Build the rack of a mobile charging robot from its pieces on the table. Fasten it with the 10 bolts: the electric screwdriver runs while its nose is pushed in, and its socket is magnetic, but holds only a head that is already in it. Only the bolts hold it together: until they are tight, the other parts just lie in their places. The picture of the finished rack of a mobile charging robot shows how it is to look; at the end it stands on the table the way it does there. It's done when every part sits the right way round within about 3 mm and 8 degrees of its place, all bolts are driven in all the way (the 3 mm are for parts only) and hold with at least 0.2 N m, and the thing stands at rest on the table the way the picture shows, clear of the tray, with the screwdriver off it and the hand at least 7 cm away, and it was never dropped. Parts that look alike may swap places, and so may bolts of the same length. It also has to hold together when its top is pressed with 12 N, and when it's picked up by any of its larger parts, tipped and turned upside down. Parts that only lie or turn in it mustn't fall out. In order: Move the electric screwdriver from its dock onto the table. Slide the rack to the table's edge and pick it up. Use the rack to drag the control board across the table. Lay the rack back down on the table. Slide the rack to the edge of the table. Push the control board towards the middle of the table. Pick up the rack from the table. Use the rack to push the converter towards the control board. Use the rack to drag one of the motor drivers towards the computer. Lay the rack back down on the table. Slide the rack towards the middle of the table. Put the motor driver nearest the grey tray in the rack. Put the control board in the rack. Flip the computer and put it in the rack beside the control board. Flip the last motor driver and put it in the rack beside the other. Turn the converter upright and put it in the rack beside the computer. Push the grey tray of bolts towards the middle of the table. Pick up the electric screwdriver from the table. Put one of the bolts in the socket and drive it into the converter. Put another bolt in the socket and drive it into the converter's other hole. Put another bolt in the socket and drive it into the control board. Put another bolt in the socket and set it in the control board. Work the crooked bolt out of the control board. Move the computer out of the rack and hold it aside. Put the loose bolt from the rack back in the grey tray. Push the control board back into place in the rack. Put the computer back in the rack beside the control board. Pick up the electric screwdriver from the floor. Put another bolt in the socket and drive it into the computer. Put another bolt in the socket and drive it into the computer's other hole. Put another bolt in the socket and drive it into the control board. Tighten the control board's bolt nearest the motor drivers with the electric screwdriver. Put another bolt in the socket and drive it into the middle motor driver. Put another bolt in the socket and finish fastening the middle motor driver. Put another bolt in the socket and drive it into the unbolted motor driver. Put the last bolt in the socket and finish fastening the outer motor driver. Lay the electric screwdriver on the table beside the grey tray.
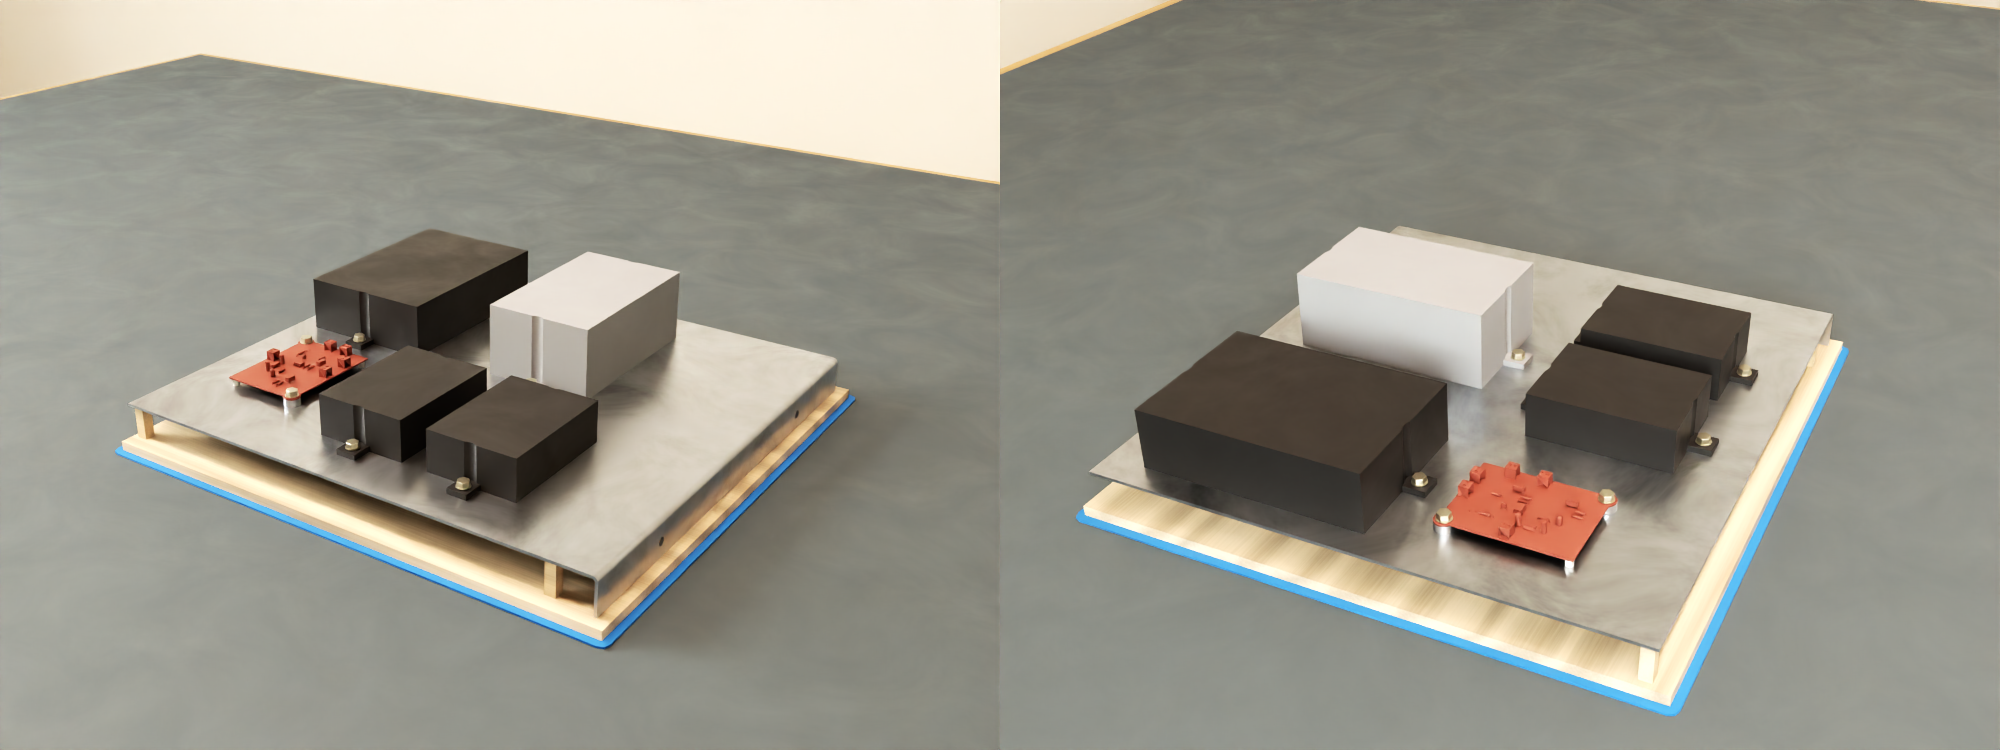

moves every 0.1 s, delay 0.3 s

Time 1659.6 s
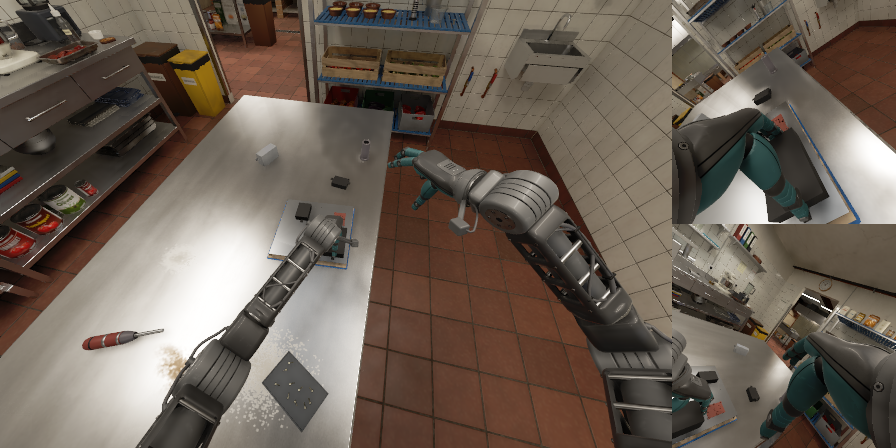C555 R542590342475587543456450575096t515491624i524603625m506603625r490540566e626605253 L502663350503600500486501401096t515513622i520396625m504399626r487399622e445622250 E489555

Lt500504497i501487492
Lt501501499i501493496m500496498
L500496500t498499501i500497498m500498499
L500486500e493494505
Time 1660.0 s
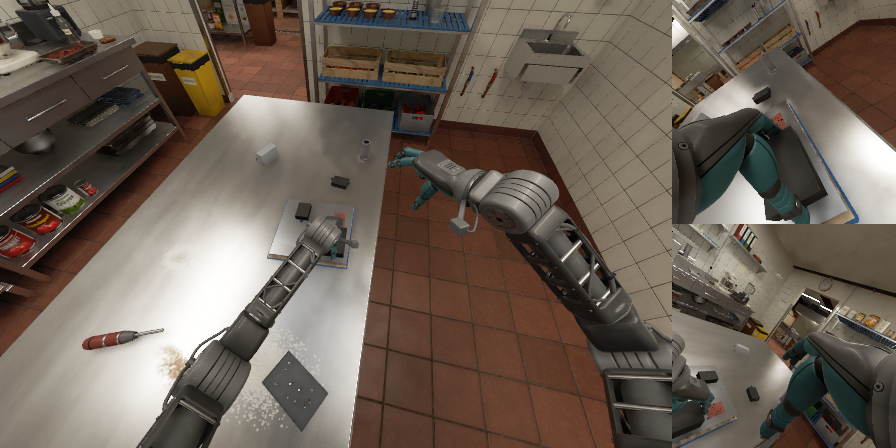C555 R542590342475587543456450575096t515491624i524603625m506603625r490540566e626605253 L502664349503600500486501401096t515520619i520388622m504390623r487388619e445622250 E489555

L500476500t501500500i500498498e488489509
L498470501
L495468499t502500500
L491467496501500499500
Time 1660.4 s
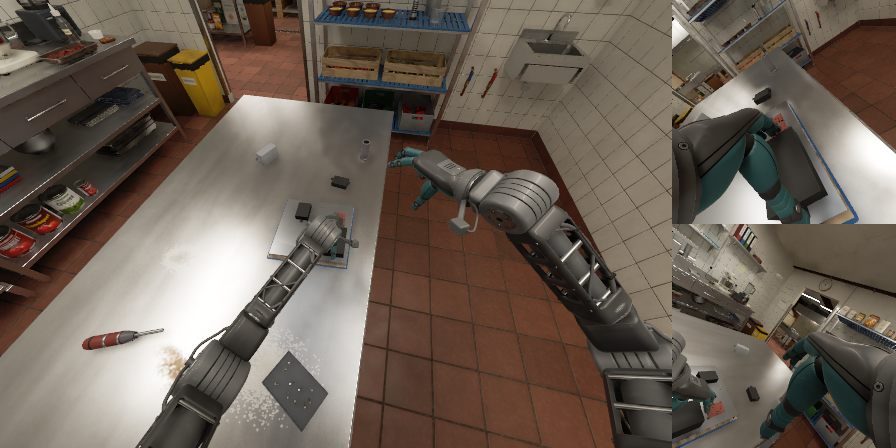C555 R542590342475587543456450575096t515491624i524603625m506603625r490540566e626605253 L502662349503600500486501401096t513521619i521386621m504385621r487385617e444621251 E489555

L483467493503500499500
L472467489506500499500
L463468486507500500500
L459470484507500500500e455501486
